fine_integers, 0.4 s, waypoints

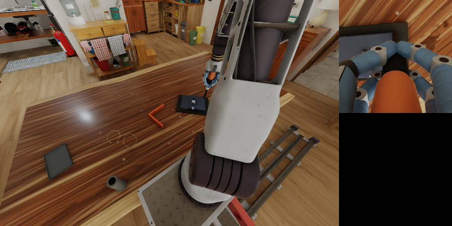R 648 -394 910, 0 -1 -100, -74 -68 1, 0, tips 20 -4 145, 18 7 146, -18 6 145, -18 -6 146. Base. Head -34 50. Camera 291 147 1333, 53 -36 -77, -56 -83 0
64836,-39406,90997,28685,-12581,-18,0,1972,-443,14482,1842,741,14576,-1842,637,14527,-1842,-597,14640,0,0,0,-5948,8728

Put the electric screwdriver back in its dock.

64749,-39348,90947,28671,-12614,-58,1,1795,341,14070,1842,-947,13736,-1842,-868,13773,-1842,1287,13743,0,1,0,-5938,8728
